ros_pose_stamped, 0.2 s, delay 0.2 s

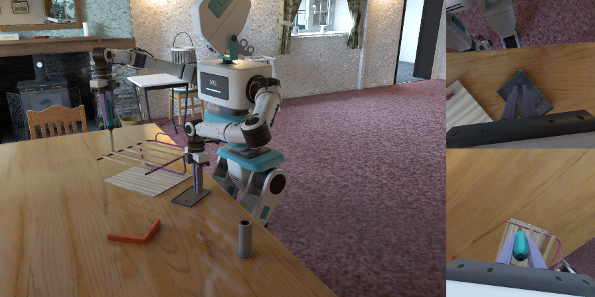R 524 -238 1037, 0 0 -100, -87 -50 0, 28. L 331 137 783, 0 0 -100, 14 99 0, 12. Base. Camera 1086 1335 1477, -56 -76 -35, -80 60 -2
right_pose: {position: {x: 0.5241, y: -0.2384, z: 1.0366}, orientation: {x: -0.866, y: 0.501, z: -0.002, w: 0.001}}
right_gripper: {position: 0.0281}
left_pose: {position: {x: 0.3310, y: 0.1369, z: 0.7830}, orientation: {x: -0.068, y: -0.998, z: 0.000, w: 0.001}}
left_gripper: {position: 0.0120}
base: {forward: 0.0000, left: 0.0000, turn_left: 0.000}

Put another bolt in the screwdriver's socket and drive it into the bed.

right_pose: {position: {x: 0.5237, y: -0.2383, z: 1.0376}, orientation: {x: -0.866, y: 0.501, z: -0.001, w: 0.001}}
right_gripper: {position: 0.0000}
left_pose: {position: {x: 0.3095, y: 0.1401, z: 0.8037}, orientation: {x: -0.068, y: -0.998, z: 0.000, w: 0.001}}
left_gripper: {position: 0.0150}
base: {forward: -0.0002, left: 0.0001, turn_left: 0.000}
